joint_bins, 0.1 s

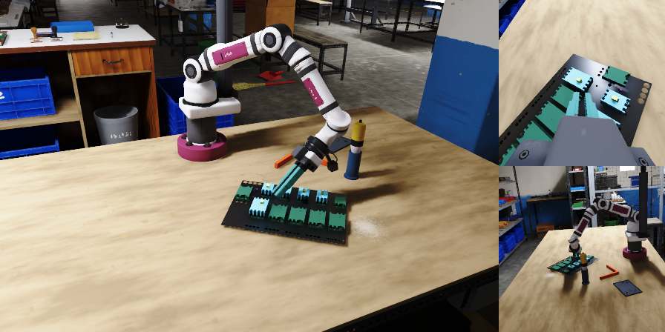R joints -32 59 81 -66 85 135, 415 79 52, 5 -71 -70, -97 13 -20, 10. Camera 1222 -380 621, -80 37 -47, 41 91 2

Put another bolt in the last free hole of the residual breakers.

122 120 137 133 122 114 32
